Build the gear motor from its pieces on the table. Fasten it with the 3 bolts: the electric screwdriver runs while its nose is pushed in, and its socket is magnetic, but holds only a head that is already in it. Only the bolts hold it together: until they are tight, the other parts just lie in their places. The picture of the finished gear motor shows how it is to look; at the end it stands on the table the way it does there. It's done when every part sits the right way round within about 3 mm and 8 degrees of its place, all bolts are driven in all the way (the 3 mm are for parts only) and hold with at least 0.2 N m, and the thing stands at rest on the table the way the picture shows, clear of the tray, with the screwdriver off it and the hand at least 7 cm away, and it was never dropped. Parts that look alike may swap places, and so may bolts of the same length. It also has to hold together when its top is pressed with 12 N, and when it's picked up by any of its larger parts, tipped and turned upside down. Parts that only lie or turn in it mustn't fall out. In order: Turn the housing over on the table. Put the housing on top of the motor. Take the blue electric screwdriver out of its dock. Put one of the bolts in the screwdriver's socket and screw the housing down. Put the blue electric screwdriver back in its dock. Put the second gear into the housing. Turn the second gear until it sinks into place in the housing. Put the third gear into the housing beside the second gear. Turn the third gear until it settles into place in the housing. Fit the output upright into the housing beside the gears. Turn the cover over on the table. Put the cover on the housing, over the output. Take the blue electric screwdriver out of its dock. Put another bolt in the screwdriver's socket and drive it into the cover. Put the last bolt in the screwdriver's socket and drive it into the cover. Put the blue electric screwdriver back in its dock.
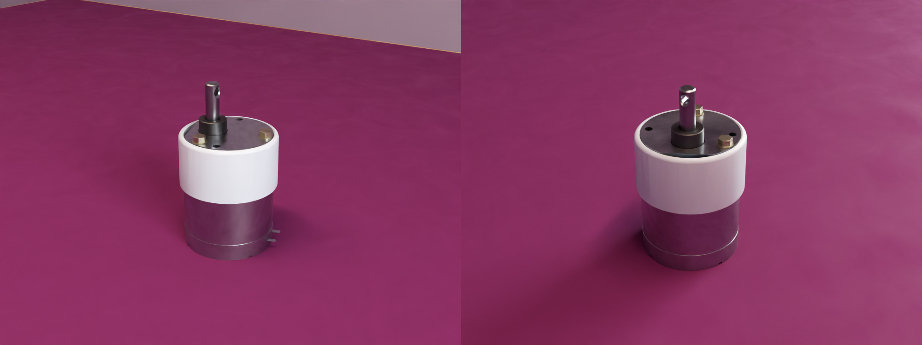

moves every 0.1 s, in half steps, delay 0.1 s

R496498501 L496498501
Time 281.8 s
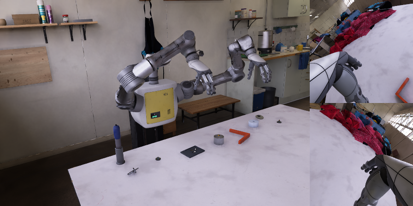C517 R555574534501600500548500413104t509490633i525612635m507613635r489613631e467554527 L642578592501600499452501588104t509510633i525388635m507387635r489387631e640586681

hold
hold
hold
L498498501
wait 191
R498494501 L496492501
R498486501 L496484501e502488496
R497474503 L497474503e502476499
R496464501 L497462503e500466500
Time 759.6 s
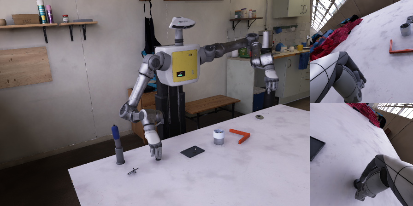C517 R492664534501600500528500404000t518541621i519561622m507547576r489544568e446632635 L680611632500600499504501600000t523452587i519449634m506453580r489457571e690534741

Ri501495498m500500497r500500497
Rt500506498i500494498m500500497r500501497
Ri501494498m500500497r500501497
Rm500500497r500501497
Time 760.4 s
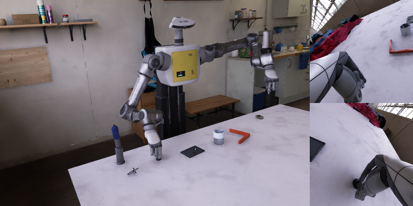C517 R492664534501600500528500404000t518541622i520560623m507547569r489546561e446632635 L680611632500600499504501600000t523452587i519449634m506453580r489457571e690534741

R497486503t501507498
R497476503t501507498
R497468503t501507498
R498466501t501507497i501492496
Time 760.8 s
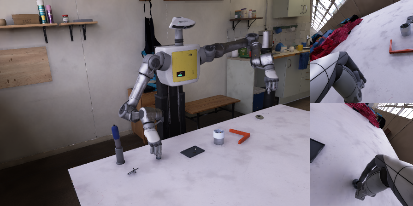C517 R492661534501600500528500404000t518542622i520560624m507548568r489547560e445631634 L680611632500600499504501600000t523452587i519449634m506453580r489457571e690534741

R497474500t501507497
R499484498t501507497
hold
Rt501507498
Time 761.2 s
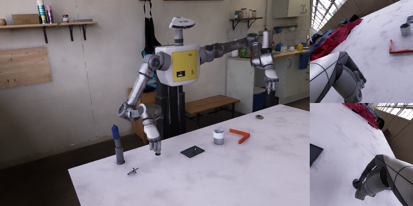C517 R492656534501600500528500404000t518542622i519560624m507548568r489547560e444630632 L680611632500600499504501600000t523452587i519449634m506453580r489457571e690534741

hold
hold
Rt501507497
hold
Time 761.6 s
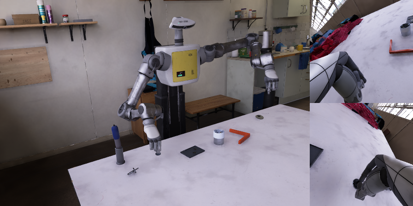C517 R492656534501600500528500404000t518542623i519560623m507548568r489547560e444630632 L680611632500600499504501600000t523452587i519449634m506453580r489457571e690534741

hold
hold
hold
hold
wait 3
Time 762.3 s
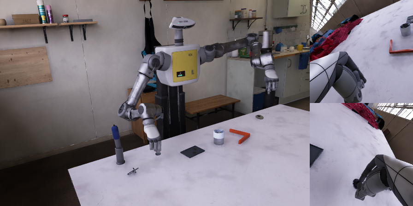C517 R492656534501600500528500404000t518542622i519560623m507548568r489547560e444630632 L680611632500600499504501600000t523452587i519449634m506453580r489457571e690534741

hold
Rt501507497
hold
Rt501507497
Rt501507497
Rt501507497
Rt501507497
Rt501507497
Rt501507497
Rt501507497
Rt501507497
Rt501507497
Rt501507497
Rt501507497
Rt501507497
Rt501507497
Rt501507497
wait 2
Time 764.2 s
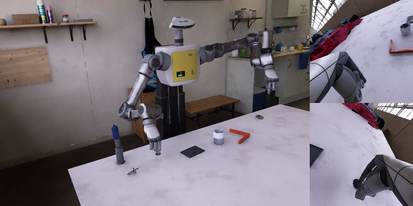C517 R492656534501600500528500404000t518541622i519560623m507548568r489547560e444630632 L680611632500600499504501600000t523452587i519449634m506453580r489457571e690534741

hold
hold
hold
hold
hold
Rt501507497
Rt501507497
Rt501507497
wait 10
Ri502492495
hold
hold
Ri501492496
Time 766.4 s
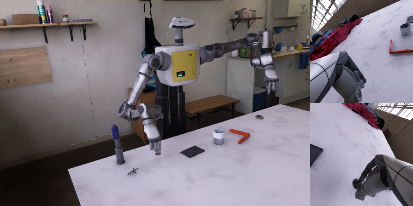C517 R492656534501600500528500404000t518541622i520559623m507548568r489547560e444630632 L680611632500600499504501600000t523452587i519449634m506453580r489457571e690534741

Rt501508497
Rt501508497
hold
Rt501508497
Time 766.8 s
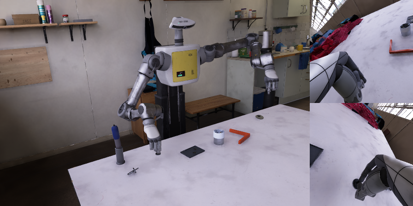C517 R492656534501600500528500404000t518541622i520559623m507548568r489547560e444630632 L680611632500600499504501600000t523452587i519449634m506453580r489457571e690534741

hold
hold
hold
hold
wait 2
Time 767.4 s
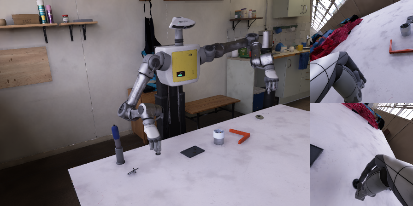C517 R492656534501600500528500404000t518541623i520559623m507548568r489547560e444630632 L680611632500600499504501600000t523452587i519449634m506453580r489457571e690534741

R503498503500498500500
R512496508
R527492514500494500500
R546488519500490500500
R564484525502488499500
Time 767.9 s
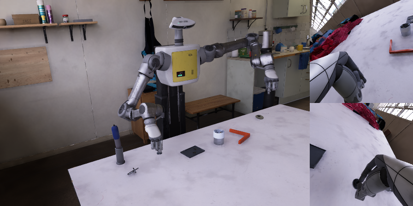C517 R494655535501600500530500405000t518541623i520559623m507548568r489547560e445630632 L680611632500600499504501600000t523452587i519449634m506453580r489457571e690534741

R576480531502486499500
R587478535500482500500
R593478539500482500500
R595480539502482499500
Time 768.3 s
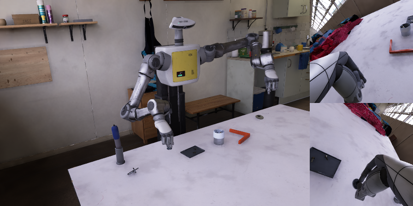C517 R510652541501600500539500408000t518541623i520559623m507548568r489547560e449632629 L680611632500600499504501600000t523452587i519449634m506453580r489457571e690534741

R594482537502482499500
R590482535502482499500
R590482538502482499500t502508497
R589482541499482498500t502508497
